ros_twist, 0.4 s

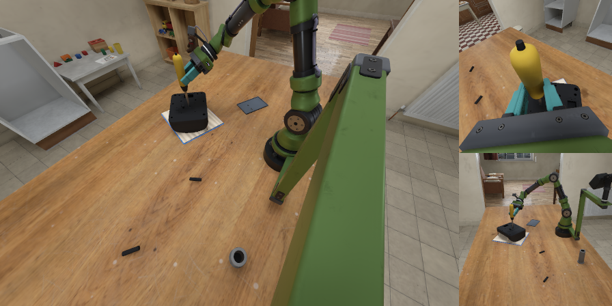R 466 9 220, 49 70 -53, 82 -57 0, 33. Camera 16 436 537, 29 -51 -81, -87 -49 0

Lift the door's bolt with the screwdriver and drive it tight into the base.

twist: {linear: {x: 0.000, y: 0.001, z: -0.011}, angular: {x: 0.00, y: 0.00, z: 0.00}}
gripper: {position: 0.001}
